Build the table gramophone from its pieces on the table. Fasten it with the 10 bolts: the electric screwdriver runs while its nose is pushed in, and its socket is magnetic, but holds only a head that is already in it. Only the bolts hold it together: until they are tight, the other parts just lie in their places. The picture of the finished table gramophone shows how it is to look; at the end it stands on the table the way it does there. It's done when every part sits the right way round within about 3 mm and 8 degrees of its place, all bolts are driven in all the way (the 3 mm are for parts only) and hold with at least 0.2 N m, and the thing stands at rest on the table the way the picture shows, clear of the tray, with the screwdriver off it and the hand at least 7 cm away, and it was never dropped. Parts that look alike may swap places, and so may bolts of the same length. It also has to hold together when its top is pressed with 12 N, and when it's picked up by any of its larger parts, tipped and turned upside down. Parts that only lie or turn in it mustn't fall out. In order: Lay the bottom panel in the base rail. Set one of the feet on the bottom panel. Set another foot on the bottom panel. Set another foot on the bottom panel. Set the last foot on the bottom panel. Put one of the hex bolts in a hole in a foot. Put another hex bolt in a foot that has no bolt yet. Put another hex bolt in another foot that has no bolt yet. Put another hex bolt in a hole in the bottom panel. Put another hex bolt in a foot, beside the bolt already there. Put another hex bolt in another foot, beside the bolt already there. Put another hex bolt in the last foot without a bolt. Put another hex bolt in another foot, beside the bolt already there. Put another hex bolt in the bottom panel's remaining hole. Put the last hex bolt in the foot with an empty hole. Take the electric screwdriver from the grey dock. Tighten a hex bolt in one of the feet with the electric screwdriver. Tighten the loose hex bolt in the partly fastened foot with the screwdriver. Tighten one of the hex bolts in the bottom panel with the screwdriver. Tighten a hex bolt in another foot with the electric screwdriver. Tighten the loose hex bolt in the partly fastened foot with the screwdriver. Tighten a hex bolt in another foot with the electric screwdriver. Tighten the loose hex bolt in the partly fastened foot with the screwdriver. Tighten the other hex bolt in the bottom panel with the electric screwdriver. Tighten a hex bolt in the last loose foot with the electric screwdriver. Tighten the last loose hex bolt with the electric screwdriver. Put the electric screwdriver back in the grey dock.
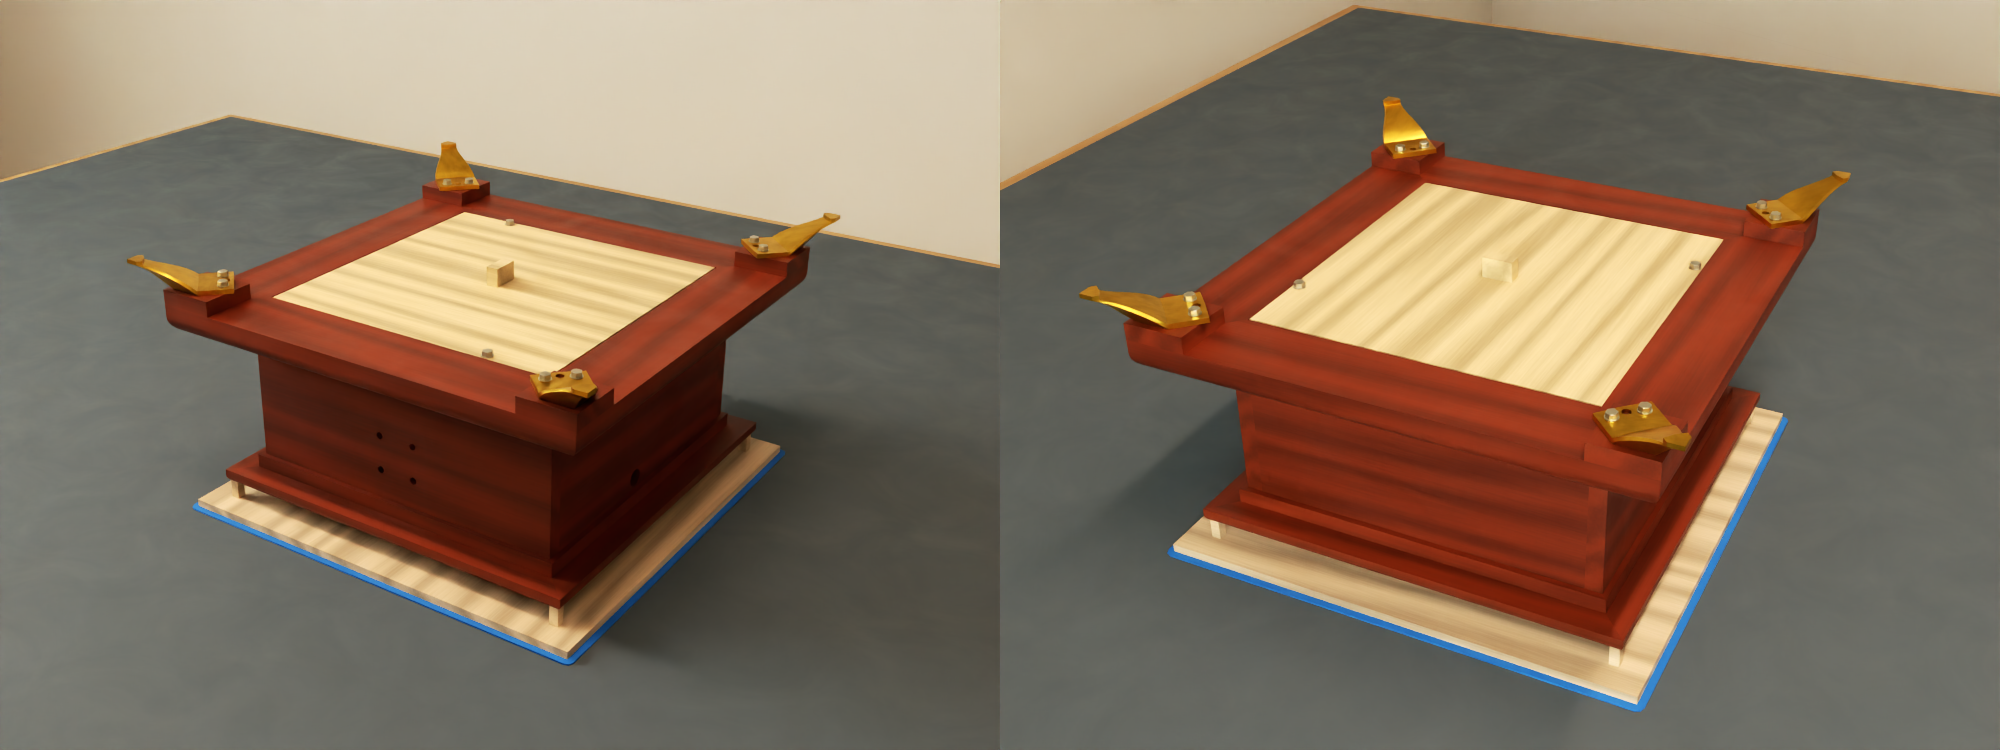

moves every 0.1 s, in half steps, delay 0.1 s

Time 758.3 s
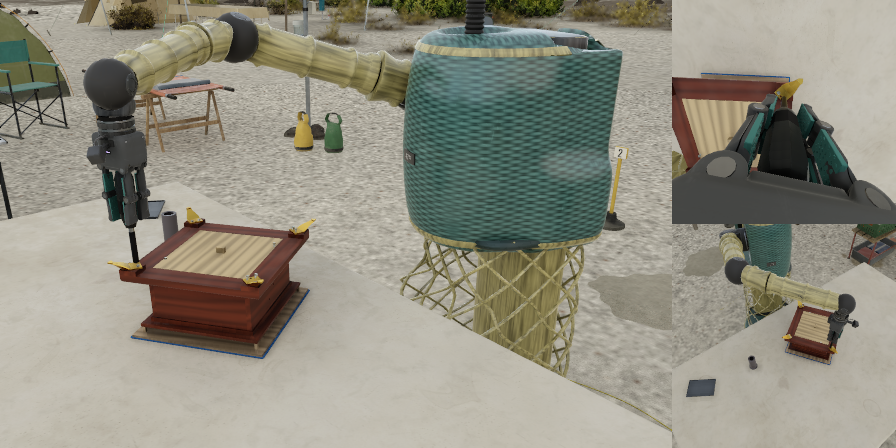C523 R402607517500600500413500550029e438541631

hold
hold
hold
hold
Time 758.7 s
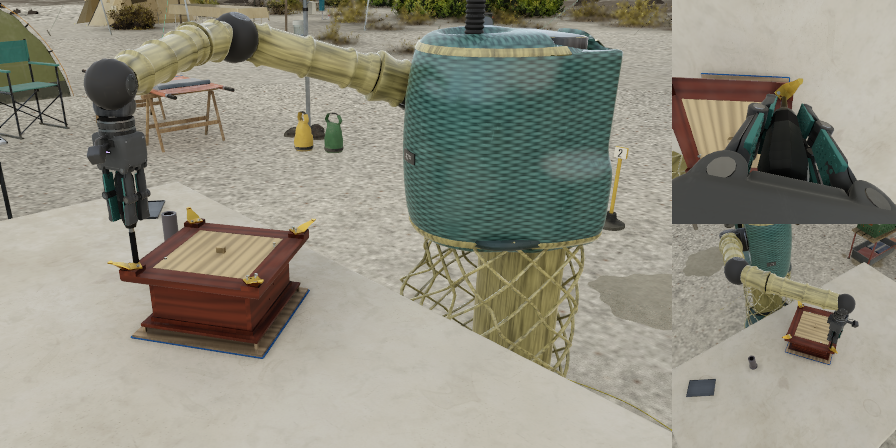C523 R402607517500600499413500550029e438541632

R500510500
hold
R500510498
R500510498e496512500
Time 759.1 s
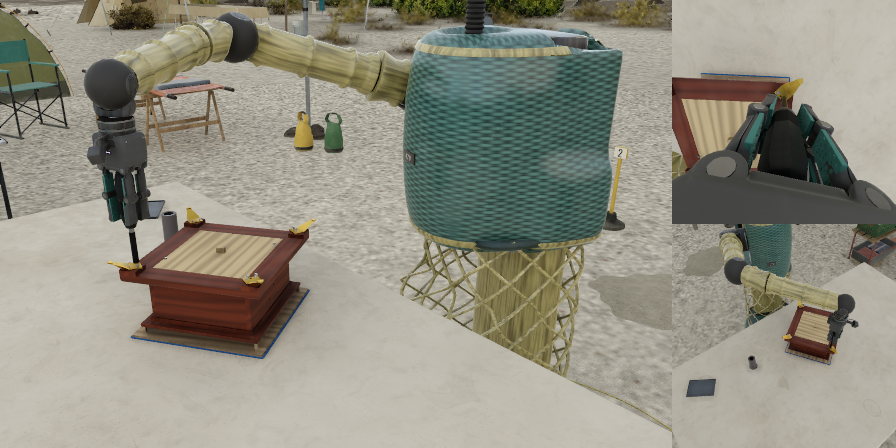C523 R402607517500600499413500550029e438541632

hold
hold
hold
hold
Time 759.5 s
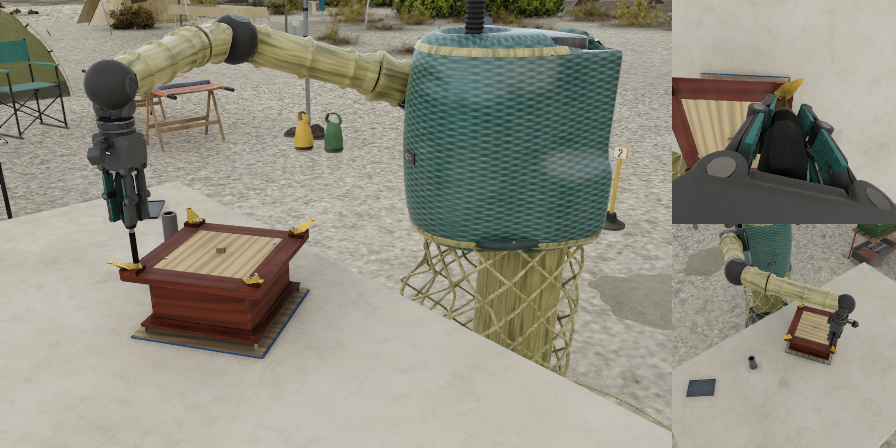C523 R402607517500600499413500550029e438542632

R500510498
hold
hold
hold
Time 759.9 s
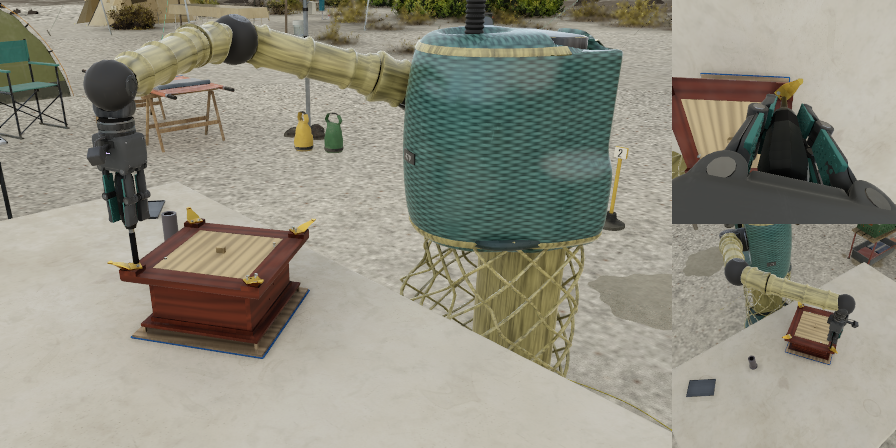C523 R402607517500600499413500549029e438542632

hold
R500510498
hold
hold
